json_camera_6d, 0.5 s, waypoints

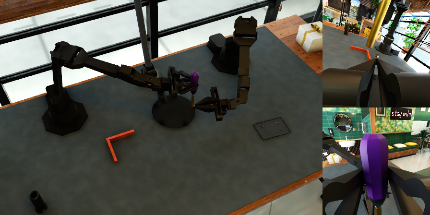R 133 -97 1389, 99 3 13, 6 74 -67, 30. L 151 -5 1526, -99 13 -1, -13 -91 39, 2. Camera 1310, 0 -65 -76
{"right": {"position": [0.133, -0.097, 1.389], "rotation": [0.117, -0.668, -0.735, 0.060, 0.744, -0.666], "gripper": 0.030}, "left": {"position": [0.151, -0.005, 1.526], "rotation": [-0.047, -0.385, -0.922, -0.125, -0.913, 0.387], "gripper": 0.002}}

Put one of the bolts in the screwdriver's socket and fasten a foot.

{"right": {"position": [0.135, -0.094, 1.402], "rotation": [0.124, -0.655, -0.746, 0.057, 0.755, -0.653], "gripper": 0.020}, "left": {"position": [0.146, 0.010, 1.533], "rotation": [-0.153, -0.637, -0.756, -0.006, -0.764, 0.645], "gripper": 0.000}}
